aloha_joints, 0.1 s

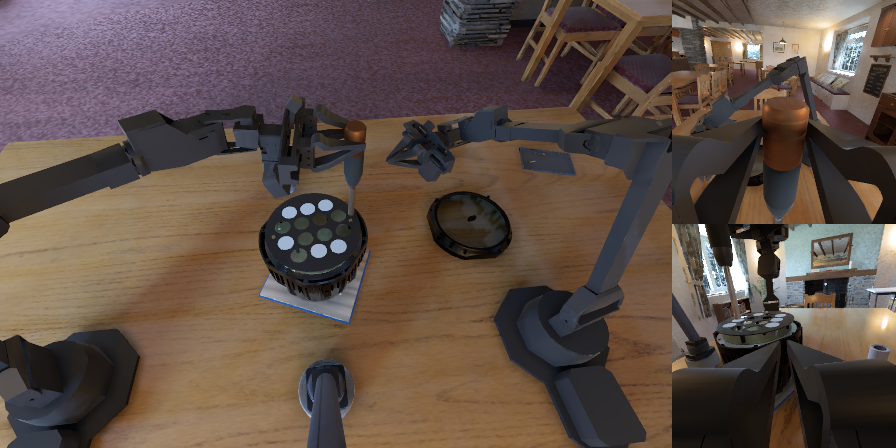R joints 14 22 101 84 93 57, 393 -177 209, -35 93 -6, 94 35 -2, 5. L joints 57 10 85 91 40 86, 263 -73 373, -11 -99 -6, -99 11 0, 30. Head -6 54. Camera -87 -8 659, 59 -6 -81, -10 -99 0
[0.987, 0.174, 1.491, 1.588, 0.692, 1.494, 0.46, 0.249, 0.379, 1.771, 1.461, 1.631, 1.001, 0.08, -0.104, 0.942]

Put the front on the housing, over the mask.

[0.986, 0.168, 1.490, 1.581, 0.696, 1.504, 0.39, 0.249, 0.378, 1.771, 1.461, 1.631, 1.001, 0.08, -0.104, 0.942]
